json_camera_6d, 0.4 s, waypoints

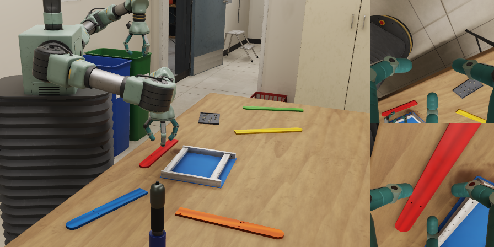R -88 65 1615, -2 94 34, 92 15 -36, 60, tips 0 -38 140, 33 19 139, -32 19 139. L -215 -332 2006, -3 94 34, 35 -31 88, 64, tips 0 40 142, 35 -20 142, -35 -20 142. Base. Camera 1421, 2 -94 -34
{"right": {"position": [-0.088, 0.065, 1.615], "rotation": [0.386, -0.307, 0.870, 0.922, 0.149, -0.357], "gripper": 0.060, "thumb": [0.000, -0.038, 0.140], "index": [0.033, 0.019, 0.139], "middle": [-0.032, 0.019, 0.139]}, "left": {"position": [-0.215, -0.332, 2.006], "rotation": [-0.936, -0.143, 0.321, 0.351, -0.309, 0.884], "gripper": 0.064, "thumb": [0.000, 0.040, 0.142], "index": [0.035, -0.020, 0.142], "middle": [-0.035, -0.020, 0.142]}, "base": [0.000, 0.000, 0.000]}

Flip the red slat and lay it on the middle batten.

{"right": {"position": [-0.089, 0.104, 1.629], "rotation": [0.378, -0.307, 0.873, 0.926, 0.146, -0.349], "gripper": 0.060, "thumb": [0.000, -0.038, 0.140], "index": [0.033, 0.019, 0.140], "middle": [-0.033, 0.019, 0.140]}, "left": {"position": [-0.216, -0.332, 2.006], "rotation": [-0.936, -0.143, 0.321, 0.351, -0.309, 0.884], "gripper": 0.063, "thumb": [0.000, 0.040, 0.141], "index": [0.034, -0.020, 0.142], "middle": [-0.034, -0.020, 0.142]}, "base": [0.000, 0.000, 0.000]}
